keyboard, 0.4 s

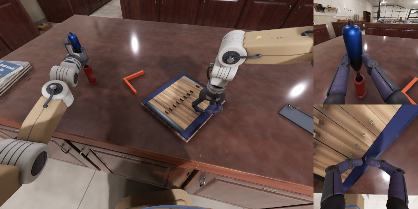R 211 500 367, 0 100 1, 98 0 -21, 13, tips 0 -15 130, 0 14 130. L -337 330 608, -11 10 99, 99 -3 11, 17, tips 0 -9 150, 0 -42 157. Base. Head -8 50. Camera 533, 0 77 64, 100 0 0

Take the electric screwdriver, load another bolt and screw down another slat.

R> f5 x1 L> x15
